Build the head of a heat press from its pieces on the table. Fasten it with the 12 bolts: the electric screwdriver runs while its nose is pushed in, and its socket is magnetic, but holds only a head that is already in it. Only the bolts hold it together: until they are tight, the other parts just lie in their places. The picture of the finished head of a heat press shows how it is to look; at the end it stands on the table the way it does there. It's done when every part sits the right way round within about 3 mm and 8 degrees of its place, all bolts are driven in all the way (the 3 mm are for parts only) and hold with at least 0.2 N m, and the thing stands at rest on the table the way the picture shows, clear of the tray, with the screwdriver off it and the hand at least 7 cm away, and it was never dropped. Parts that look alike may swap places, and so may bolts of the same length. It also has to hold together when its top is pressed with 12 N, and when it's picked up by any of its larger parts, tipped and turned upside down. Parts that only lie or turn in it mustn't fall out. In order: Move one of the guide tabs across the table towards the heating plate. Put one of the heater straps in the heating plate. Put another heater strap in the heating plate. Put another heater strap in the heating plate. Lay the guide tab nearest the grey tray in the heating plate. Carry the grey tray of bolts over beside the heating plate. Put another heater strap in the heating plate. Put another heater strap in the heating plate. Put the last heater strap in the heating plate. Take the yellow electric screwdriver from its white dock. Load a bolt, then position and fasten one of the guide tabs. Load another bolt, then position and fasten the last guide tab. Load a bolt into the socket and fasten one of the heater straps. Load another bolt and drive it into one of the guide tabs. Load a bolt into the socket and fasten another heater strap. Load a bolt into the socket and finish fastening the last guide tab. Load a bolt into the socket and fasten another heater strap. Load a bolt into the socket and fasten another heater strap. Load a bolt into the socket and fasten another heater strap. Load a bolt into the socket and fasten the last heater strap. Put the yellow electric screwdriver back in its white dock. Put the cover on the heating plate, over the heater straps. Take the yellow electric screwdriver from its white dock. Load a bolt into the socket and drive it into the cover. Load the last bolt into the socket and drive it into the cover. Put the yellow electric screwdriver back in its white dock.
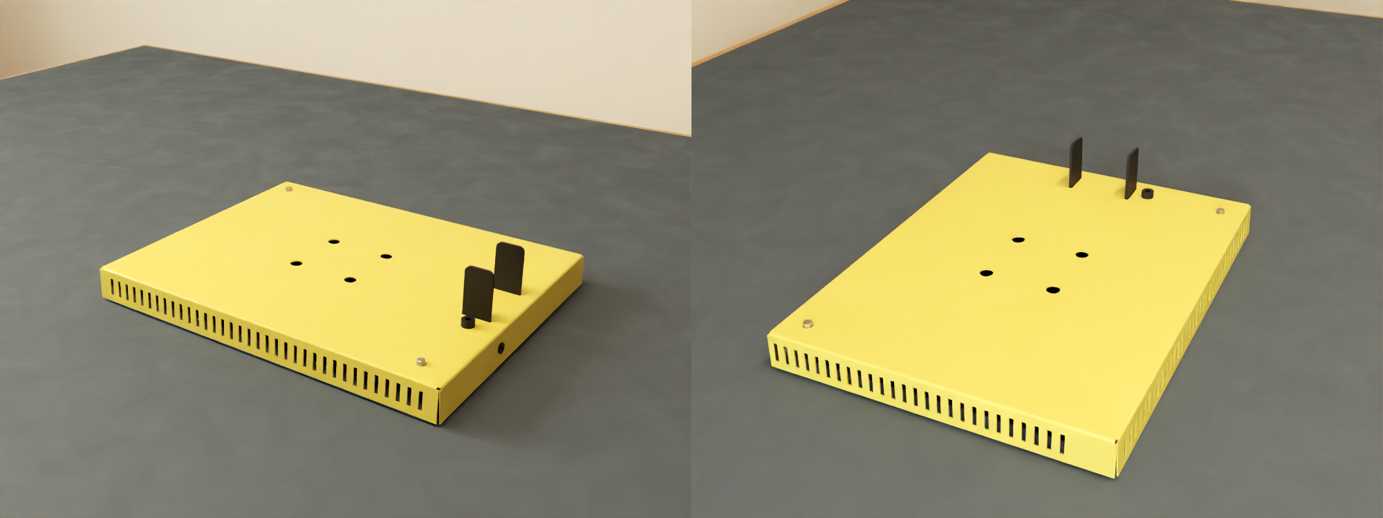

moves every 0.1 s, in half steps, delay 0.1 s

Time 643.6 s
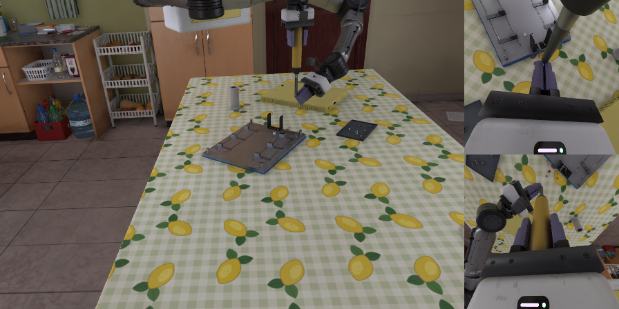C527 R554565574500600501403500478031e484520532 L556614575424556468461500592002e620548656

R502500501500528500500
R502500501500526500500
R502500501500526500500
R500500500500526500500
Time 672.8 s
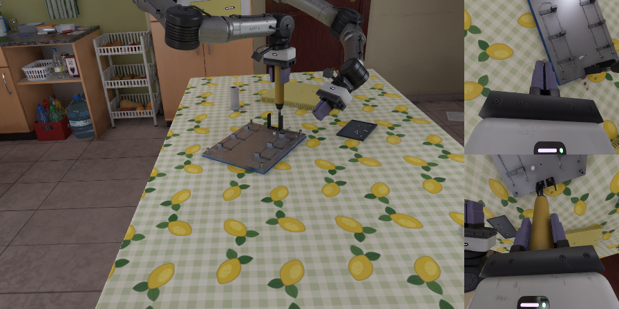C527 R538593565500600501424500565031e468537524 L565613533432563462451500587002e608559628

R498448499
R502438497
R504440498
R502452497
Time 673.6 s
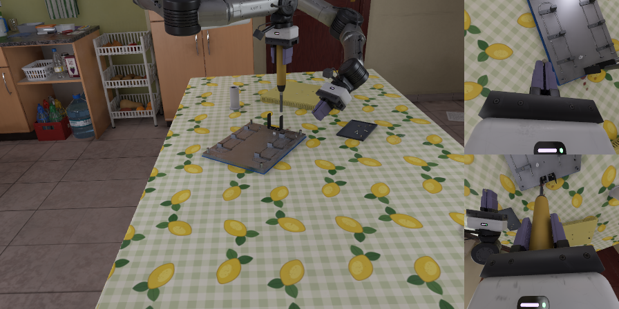C527 R540575561500600501424499565031e469528523 L565613533432563462451500587002e608559628

R546460436e516468505
R553454427
R556450424
R554454425
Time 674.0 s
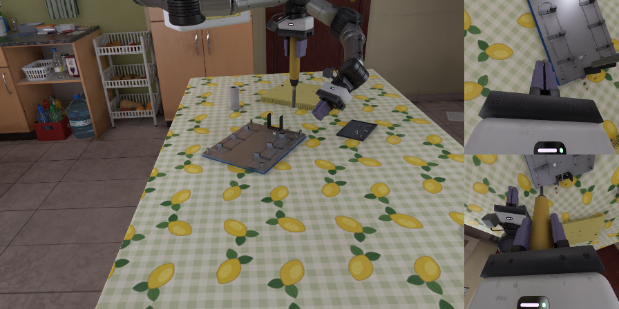C527 R550566548500600501424499565031e472522524 L565613533432563462452500587002e608559627

R548460433
R540474442
R531490456 L500500500
R520504470
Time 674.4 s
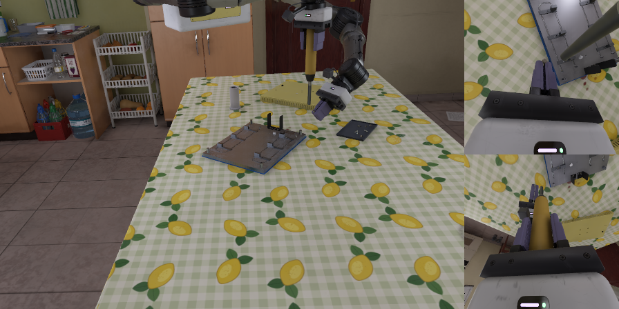C527 R559559534500600501424499565031e478518527 L565613533432563462451500587002e607559627

R512512484
R506512494
R503508499
hold
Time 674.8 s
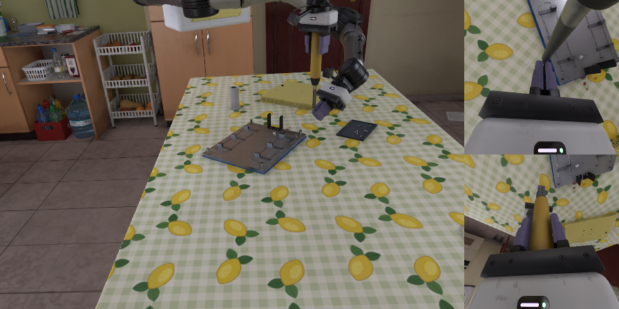C527 R562561531500600501424499565031e481518529 L565613533432563462452500587002e608559627

hold
L500498500
hold
hold
hold
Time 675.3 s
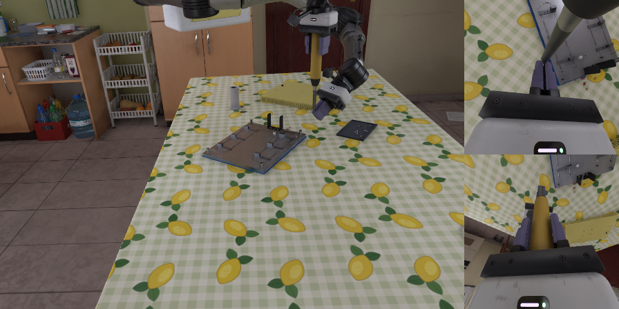C527 R562562531500600501424500565031e481519529 L565613533432563462451500587002e608559628

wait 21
R499500502
R501504503
R501506503
R502504501
R500502500
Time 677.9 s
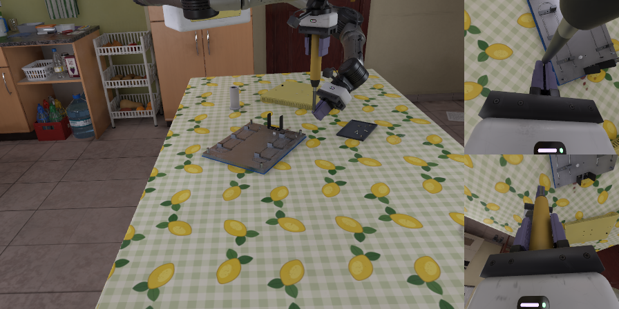C527 R562563532500600501424499565031e481519529 L565613533432563462451500587002e608559628

R500502500
hold
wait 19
R501500498
hold
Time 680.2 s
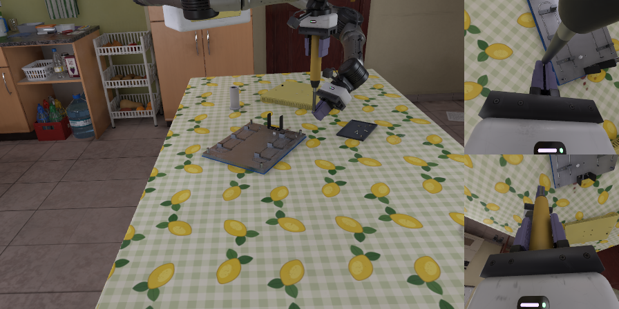C527 R562564532500600501424500565031e481520529 L565613533432563463452500587002e608559628

R501500498500490500500
R500500500500480500500
R500500500500474500500
R500500500500472500500e498494499
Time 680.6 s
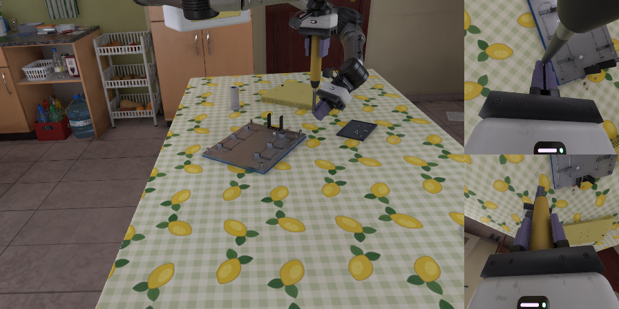C527 R562564532500600501421499561031e481520529 L565613533432563462451500587002e608559628

R500500500500472500500
R500498500501474498500
R500496500500474500500
R502498501500474500500
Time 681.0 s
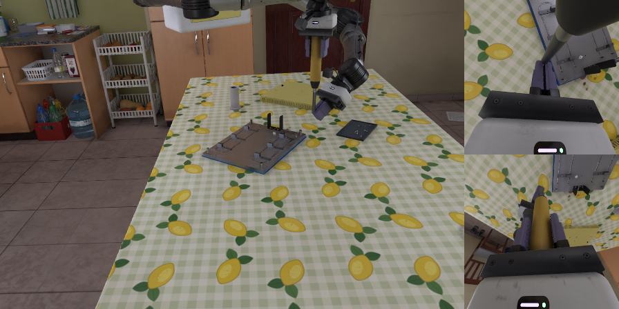C527 R562564532500600501409499542031e481519529 L565613533432563462451500587001e608559628

R502498501500474500500
R500498500500472500500
R500498500501472498500
R500498500501474498500
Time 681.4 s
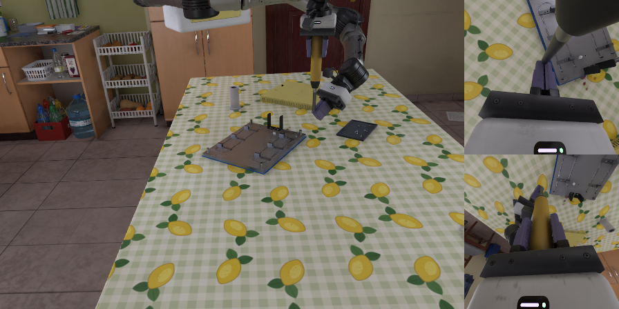C527 R562564532499600501403499524031e481519529 L565613533432563462451500587001e608559628

R500498500501474498500
R500498500500474500500
R500498500500474500500
R500498500501472498500
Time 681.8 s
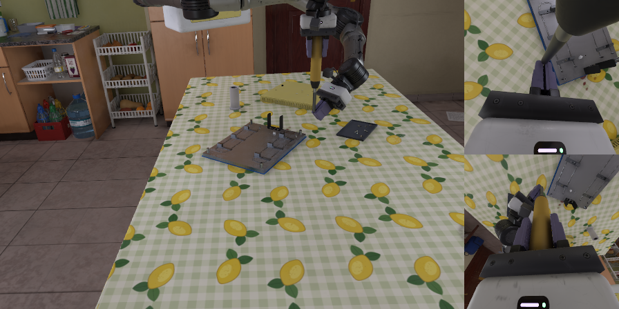C527 R562564532500600500400500505031e481520529 L565613533432563462451500587002e608559628

R500498500501472498500e498492499
R500498500500474500500 Le500498496
R501498498500474500500e500494500
R500500500501474498500
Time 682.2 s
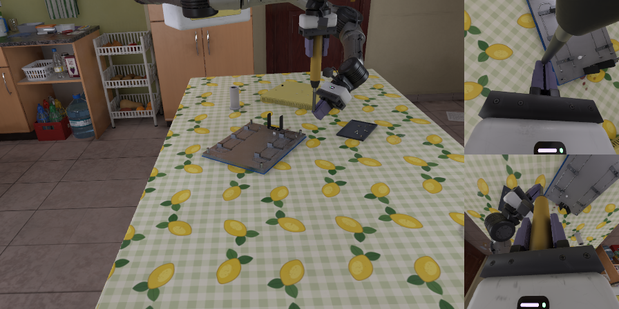C527 R562564532500600500401500487031e481519529 L565612533432563462452500587002e607558627

R500492500501482498500
hold
hold
hold
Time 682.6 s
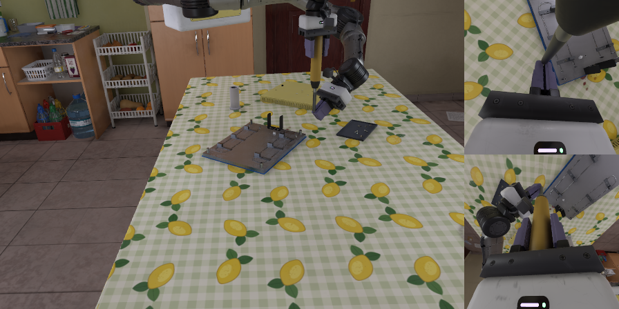C527 R562564531500600500404500473031e480519529 L565613533432563462451500587002e608558627

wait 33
L501502498500500500514
L501502498500500500509
hold
L498500499
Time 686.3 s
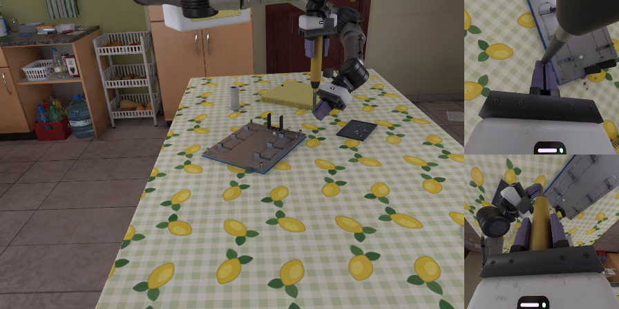C527 R562564532500600500404500473031e480519529 L565613533432563462452500587002e608558627

hold
hold
hold
R500494500
R500490500 L503498502
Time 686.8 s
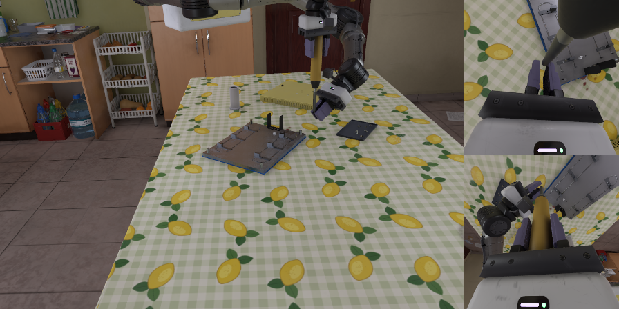C527 R562564532500600501404500473031e480519529 L564613533432563462452500587011e607558627

R500480500 L510496506
R500476500 L520494510501500498500
R495480497 L528496515501502494500
R486494496 L534500518501502487513
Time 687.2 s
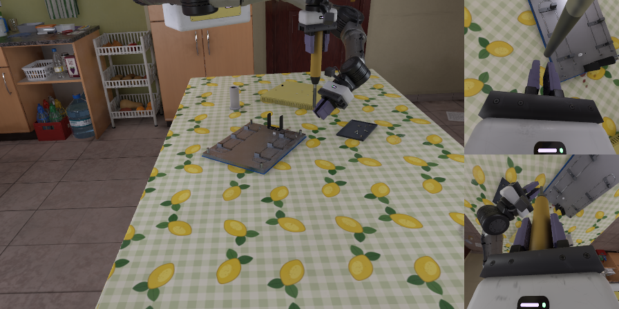C527 R562560532500600501404500473031e480517529 L567612534433564463452500587011e608558629

R471512494 L541510525505504473500
R458528496 L549518532507506457500
R441546493 L567526543511510443500e528444508
R431556491 L580534553514512434500
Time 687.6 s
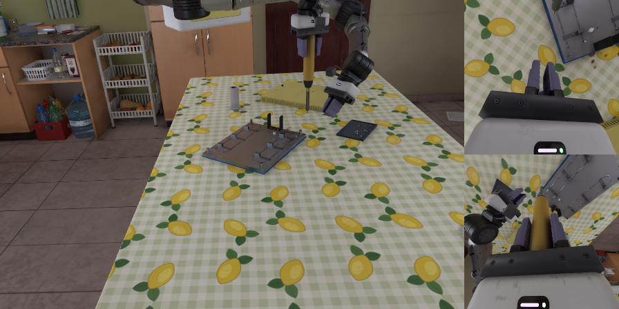C527 R555564531500600501404500473031e475519525 L577614540448579467456508589015e612552631

R421562487 L588534560518514427500
R418558488e425528473 L590534564522516425500
R426556490 L591532562527518425500
R442552491 L591530558530518427500
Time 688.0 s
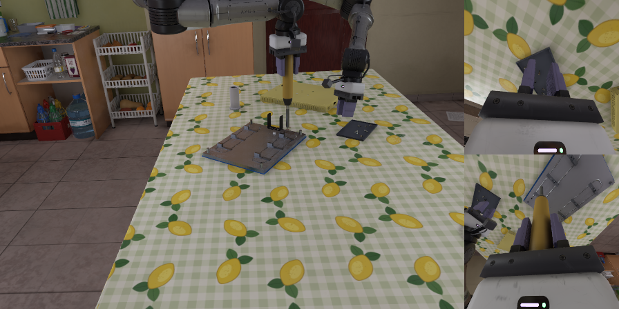C527 R539577528500600501404500473031e460526519 L595621553493598483472514595024e617542632

R459550494 L583526552529516436500
R473546495 L574522545526514446500
R486532496499500502500 L556526534522510460500
R497520498 L539530524517506473500
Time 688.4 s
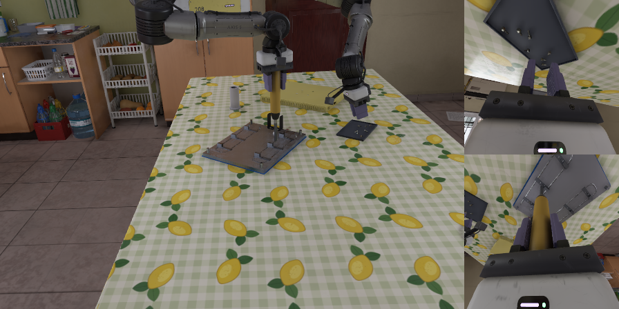C527 R531586527500600501404500473031e450531517 L610626562530595499486506599024e616539630

R501506498 L519526511509504485500
L507518504
L502508501
hold
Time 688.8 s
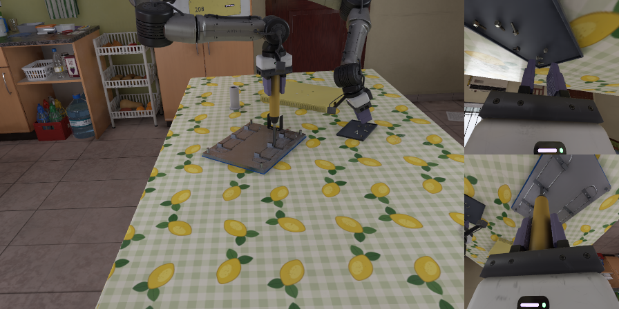C527 R531589527499600500404499473031e450533517 L615631565543590505489500599024e615542627

hold
hold
hold
hold
L500500500
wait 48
L500502500500500500485
R502500501 L500504500500502500500
